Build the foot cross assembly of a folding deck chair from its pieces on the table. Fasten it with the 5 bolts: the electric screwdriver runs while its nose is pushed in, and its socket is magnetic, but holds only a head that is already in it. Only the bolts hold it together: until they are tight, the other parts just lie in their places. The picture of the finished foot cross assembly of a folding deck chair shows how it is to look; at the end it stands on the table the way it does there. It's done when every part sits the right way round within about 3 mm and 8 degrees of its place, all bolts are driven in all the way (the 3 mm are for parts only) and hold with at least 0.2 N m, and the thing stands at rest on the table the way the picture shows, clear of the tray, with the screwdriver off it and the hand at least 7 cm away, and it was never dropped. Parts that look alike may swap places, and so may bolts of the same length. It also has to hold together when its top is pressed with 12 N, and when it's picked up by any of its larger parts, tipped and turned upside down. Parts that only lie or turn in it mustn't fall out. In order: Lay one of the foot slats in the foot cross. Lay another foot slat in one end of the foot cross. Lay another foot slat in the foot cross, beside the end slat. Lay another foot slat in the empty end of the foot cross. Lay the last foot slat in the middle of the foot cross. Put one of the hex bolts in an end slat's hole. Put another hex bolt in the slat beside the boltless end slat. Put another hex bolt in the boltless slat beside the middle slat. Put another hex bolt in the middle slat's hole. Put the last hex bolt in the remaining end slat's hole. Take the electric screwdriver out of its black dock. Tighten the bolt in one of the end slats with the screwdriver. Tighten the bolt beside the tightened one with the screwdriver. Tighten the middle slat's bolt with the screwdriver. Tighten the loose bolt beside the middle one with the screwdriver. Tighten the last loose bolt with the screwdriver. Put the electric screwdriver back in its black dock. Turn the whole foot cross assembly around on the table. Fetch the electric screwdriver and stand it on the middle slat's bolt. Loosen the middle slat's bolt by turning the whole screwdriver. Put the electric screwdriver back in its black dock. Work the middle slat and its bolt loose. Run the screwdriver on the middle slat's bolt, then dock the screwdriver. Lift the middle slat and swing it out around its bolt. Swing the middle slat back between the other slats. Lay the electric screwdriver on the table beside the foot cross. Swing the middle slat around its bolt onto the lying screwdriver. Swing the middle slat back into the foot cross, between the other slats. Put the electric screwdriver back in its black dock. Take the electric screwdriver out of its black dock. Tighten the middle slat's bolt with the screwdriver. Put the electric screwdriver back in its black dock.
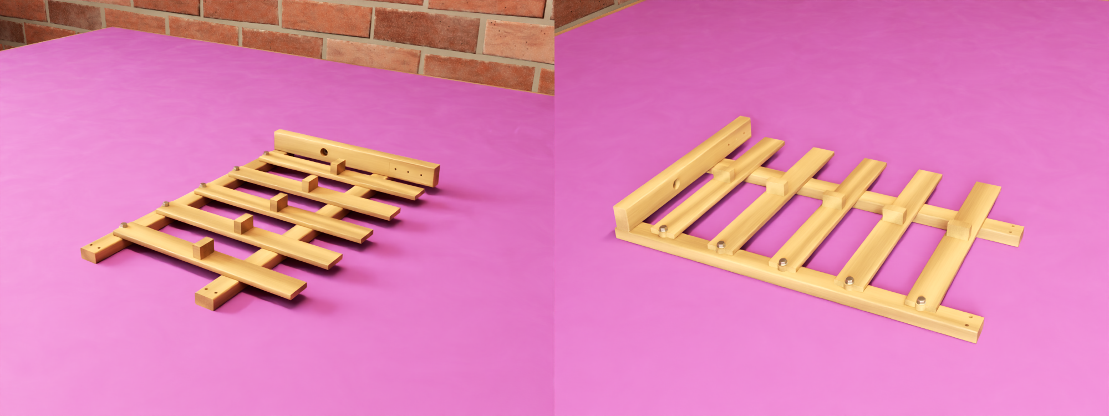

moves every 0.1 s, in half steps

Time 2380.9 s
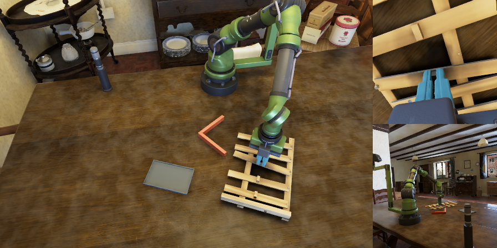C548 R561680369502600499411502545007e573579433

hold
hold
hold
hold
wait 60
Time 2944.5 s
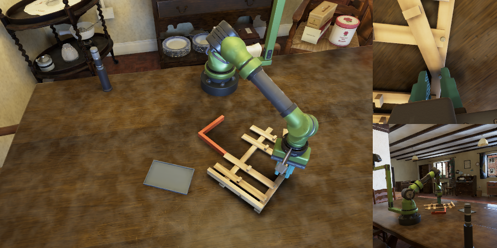C548 R575679358502600500590498457020e527590412

hold
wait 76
R490502504
R488502505
hold
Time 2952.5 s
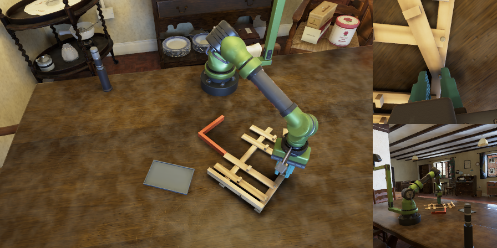C548 R575679358502600500590498457021e527590412

R486504502
R484504504
hold
R486504505501502504507
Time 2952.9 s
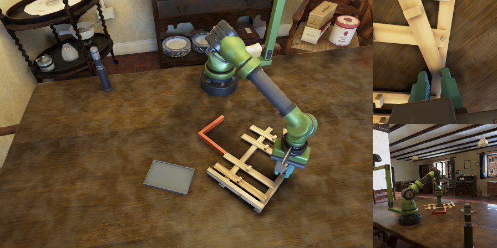C548 R575679358502600499590498457021e526590412

hold
hold
hold
hold
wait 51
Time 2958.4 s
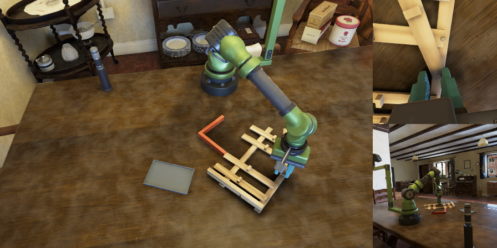C548 R575679358502600499590497457021e526589412

hold
hold
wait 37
R484504504
R483504505
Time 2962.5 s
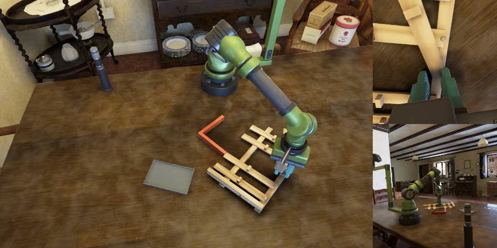C548 R575679358502600499590497457022e526589412

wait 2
R481504506
hold
R480506508
hold
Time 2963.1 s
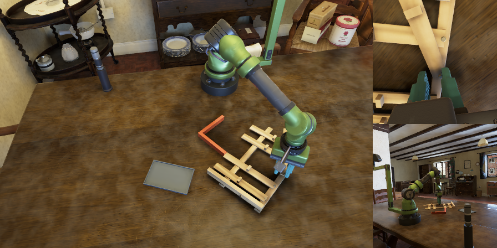C548 R575678358503600498590497457022e526589412

hold
hold
hold
hold
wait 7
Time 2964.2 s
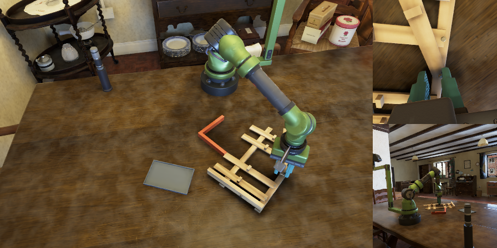C548 R575678358503600498590496457022e526589412

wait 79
R479506506
R477506508
hold
R476506506
R474506508
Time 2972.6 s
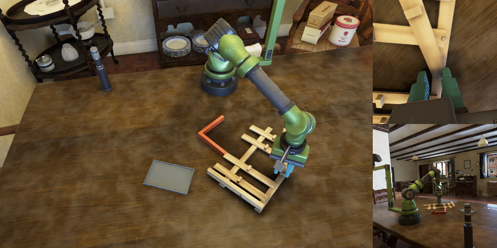C548 R575678358503600498590496457023e525589413

hold
hold
hold
hold
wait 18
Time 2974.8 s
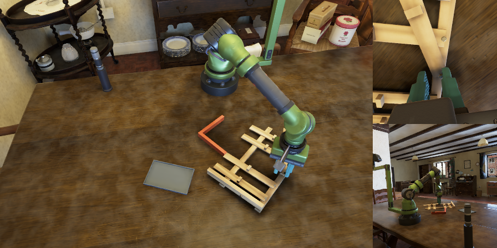C548 R575678358504600498590496457023e525589413

hold
hold
hold
hold
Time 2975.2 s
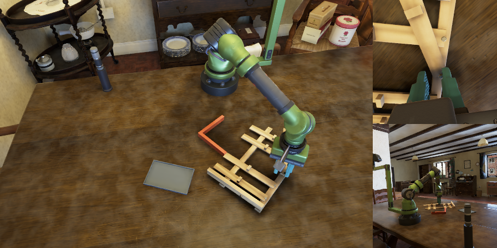C548 R575678358504600498590496457023e525589413

hold
hold
hold
hold
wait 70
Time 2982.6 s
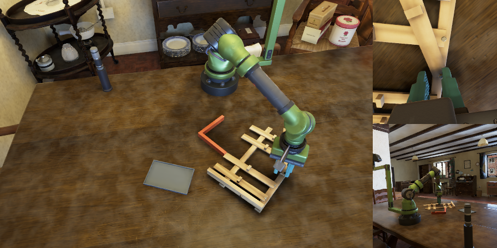C548 R575678358504600498590496457023e525589413

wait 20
R473508509
hold
R473510509
hold
R474510510
R473510512
hold
hold
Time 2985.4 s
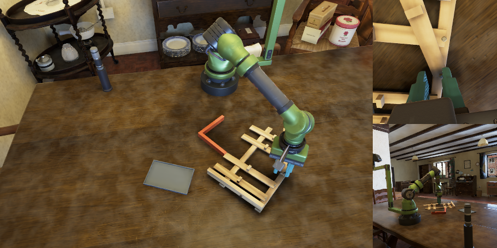C548 R575678359504600497590495457024e525588413

hold
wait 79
R470512509
hold
R469512510
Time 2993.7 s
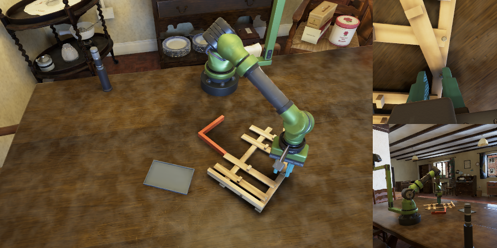C548 R575678359504600497590495458024e525588413

hold
R467512512
hold
R466512510507502510490
hold
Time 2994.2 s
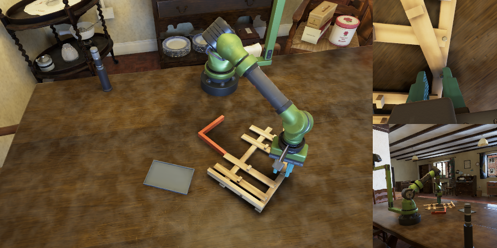C548 R575678359505600497591494458025e524588413

hold
R467512512508504512504
R500500500500500500514
hold
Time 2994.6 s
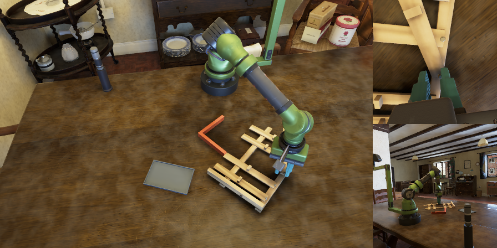C548 R576678358507600496591492459017e524588413

R494500503501500504506
hold
R500500500
hold
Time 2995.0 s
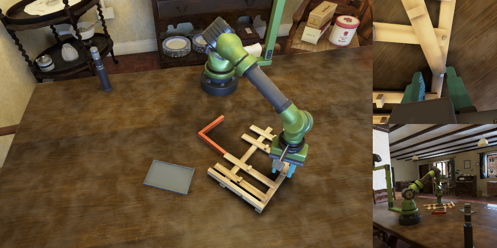C548 R575678359505600496591494459030e524588413

hold
hold
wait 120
R500500500500500500512
R500494500
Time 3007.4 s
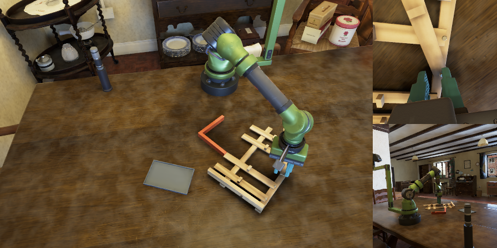C548 R575678359505600496591494459023e524588413

R500488500
R500480500
R501476501500502500500
R503482503500508500500
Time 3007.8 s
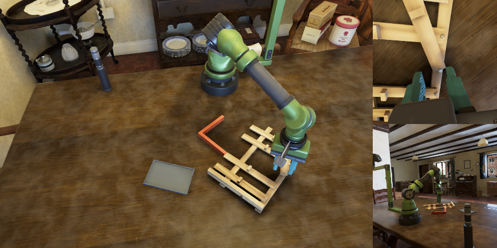C548 R575674359505600496590494457035e524586414

R503490506501514501500
R505494512501522501500
R507496516501530501500
R505498517503534503500
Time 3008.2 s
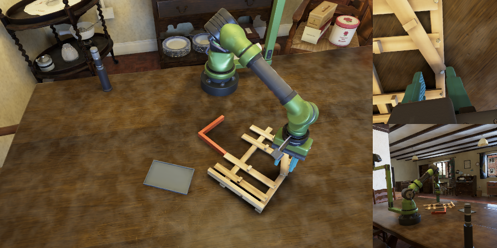C548 R576672361503600497580495441035e526584416

R505496517503536503492
R506496519503536503500
R506498521504534502500
R506498521503534500500
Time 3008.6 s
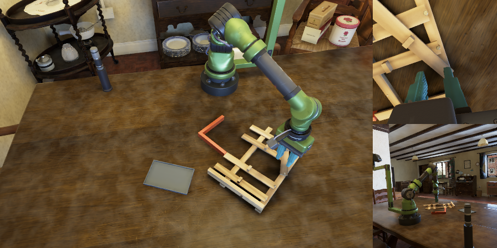C548 R577672366501600498562498421027e529581418

R506496519501536501500
R508496517504536502500
R508498517504536502500e506496503
R508496517503536500500
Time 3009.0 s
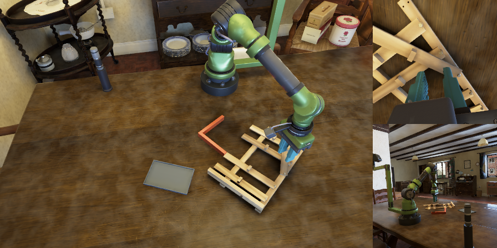C548 R579671370499600501537501407027e531579419

R508496517503534500500
R506496519504534502500
R508496520504536502500
R509496519503536500500
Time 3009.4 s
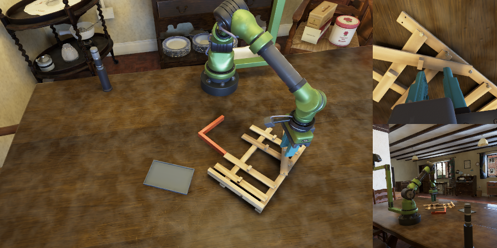C548 R581670374499600503510503401027e532577421

R508496517503534500500
R509498519504534499500
R508498517504534499500
R507498516503530500500
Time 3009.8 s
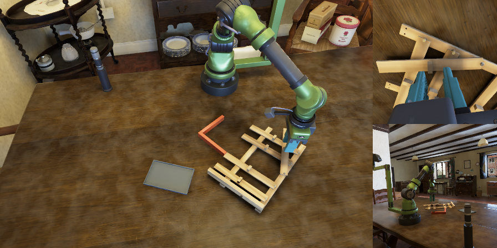C548 R582669378501600506484506401027e534575423

R507500513501526499500
R504506510501518499500
R503514506503510500500
R503514503500506500500
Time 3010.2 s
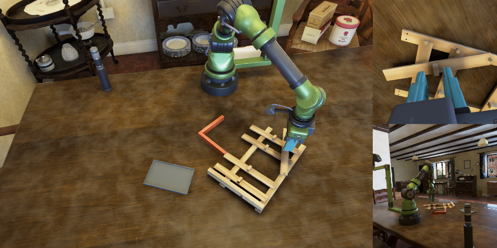C548 R583671380502600507472507404027e535575423

R501510501
R500504500500500500500
R500502500
hold
hold
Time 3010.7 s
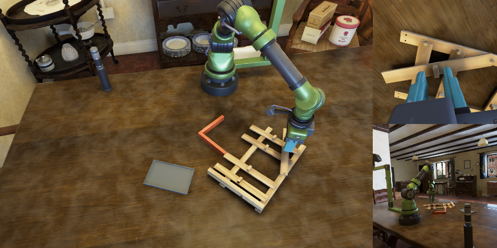C548 R583672380502600507472507404027e535575423

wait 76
R500504500
R500506500
R497512500
R497516500
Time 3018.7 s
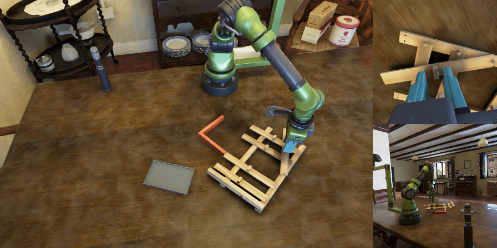C548 R583674380502600507472507404027e535576422

R500518500
R500516500
R500512500
R501508499
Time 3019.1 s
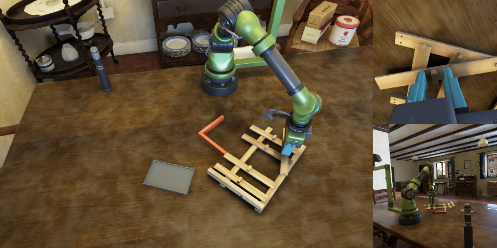C548 R583677380502600507472507404027e535577421

hold
R500502500
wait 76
R500500500500500500474
hold
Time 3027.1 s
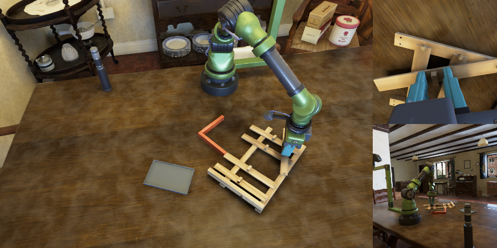C548 R583678380502600507472507404027e535577421

hold
hold
hold
hold
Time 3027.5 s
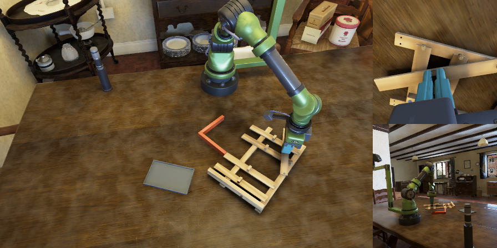C548 R583678380502600507472507404007e535577421

hold
hold
hold
hold
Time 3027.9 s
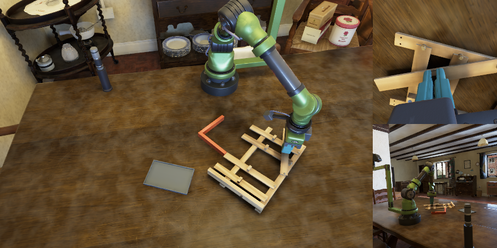C548 R583678380502600507472507404007e535577421

hold
hold
hold
hold
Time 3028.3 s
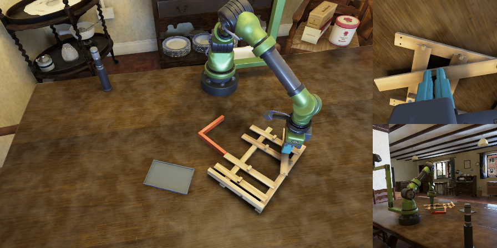C548 R583678380502600507472507404007e535577421

hold
hold
hold
hold
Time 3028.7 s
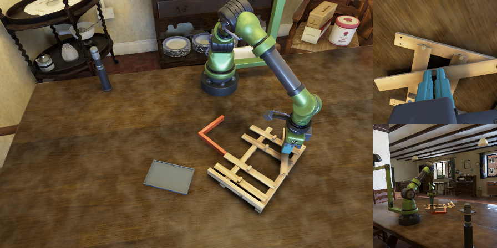C548 R583678380502600507472507404007e535577421

hold
hold
hold
hold
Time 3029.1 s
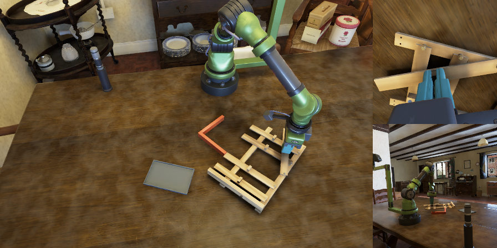C548 R583678380502600507472507404007e535577421

hold
hold
hold
hold
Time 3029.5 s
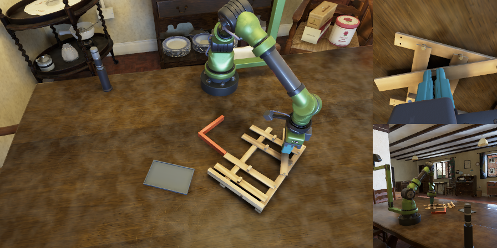C548 R583678380502600507472507404007e535577421

hold
hold
hold
hold
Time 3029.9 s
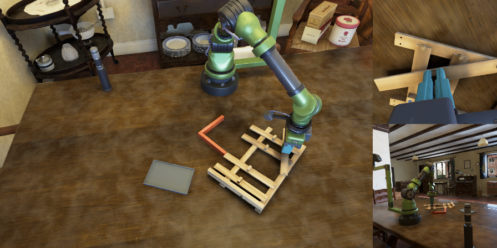C548 R583678380502600507472507404007e535577421

hold
hold
hold
hold
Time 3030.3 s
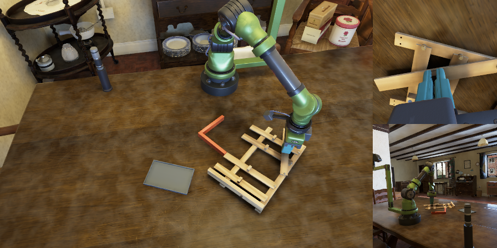C548 R583678380502600507472507404007e535577421

hold
hold
hold
hold
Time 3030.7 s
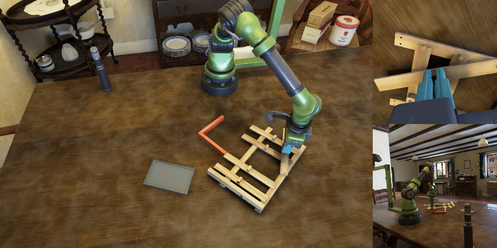C548 R583678380502600507472507404007e535577421

hold
hold
hold
hold
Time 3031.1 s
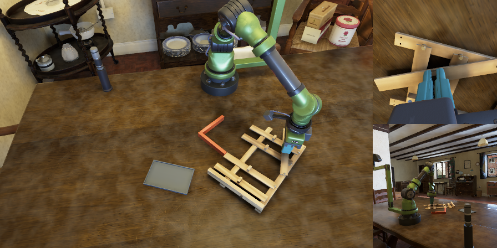C548 R583678380502600507472507404007e535577421

hold
hold
hold
hold
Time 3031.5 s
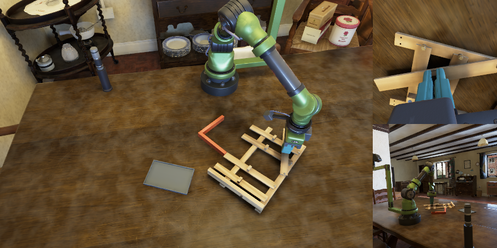C548 R583678380502600507472507404007e535577421

hold
hold
hold
hold
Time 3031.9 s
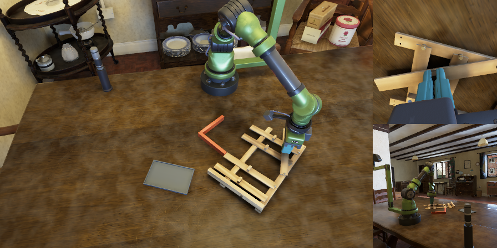C548 R583678380502600507472507404007e535577421

hold
hold
hold
hold
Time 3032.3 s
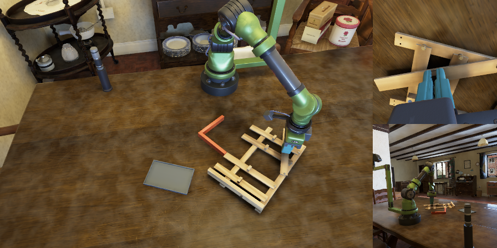C548 R583678380502600507472507404007e535577421

hold
hold
hold
hold
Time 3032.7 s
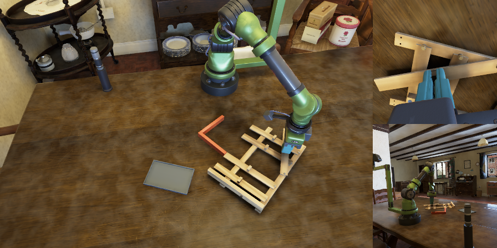C548 R583678380502600507472507404007e535577421

hold
hold
hold
hold
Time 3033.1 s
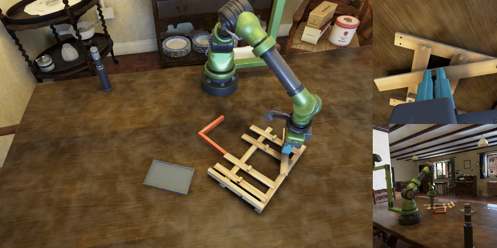C548 R583678380502600507472507404007e535577421

hold
hold
hold
hold
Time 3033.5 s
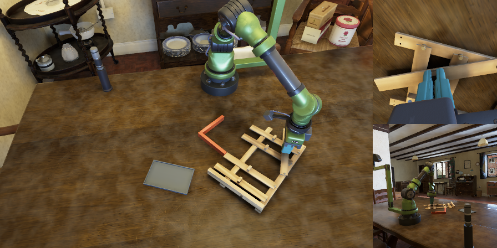C548 R583678380502600507472507404007e535577421

hold
hold
hold
hold
